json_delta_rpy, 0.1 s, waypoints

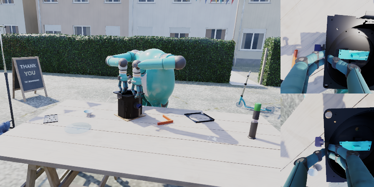R 386 116 184, 1 -1 -100, -12 99 -1, 0, tips 0 -9 143, 12 8 145, -12 8 145. L 368 285 185, 1 -1 -100, 11 -99 1, 0, tips 0 7 142, 12 -9 145, -12 -9 145. Base. Camera 1176 1453 587, -57 -78 -26, -81 58 3

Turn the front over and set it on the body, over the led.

{"right": {"position": {"x": 0.5, "y": -0.5, "z": -0.1}, "rotation": {"roll": 0.2, "pitch": 0.0, "yaw": -0.1}, "grip": 0.22, "thumb": {"thumb_x": 0.0, "thumb_y": -14.6, "thumb_z": 1.1}, "index": {"index_x": 0.0, "index_y": 13.6, "index_z": 1.1}, "middle": {"middle_x": 0.0, "middle_y": 13.8, "middle_z": 1.1}}, "left": {"position": {"x": -0.2, "y": 0.3, "z": -0.3}, "rotation": {"roll": 0.3, "pitch": 0.7, "yaw": -0.2}, "grip": 0.20, "thumb": {"thumb_x": 0.0, "thumb_y": 14.8, "thumb_z": 2.2}, "index": {"index_x": 0.0, "index_y": -12.5, "index_z": 1.0}, "middle": {"middle_x": 0.0, "middle_y": -12.5, "middle_z": 1.0}}, "base": {"forward": -0.4, "left": 0.0, "turn_left": 0.0}}
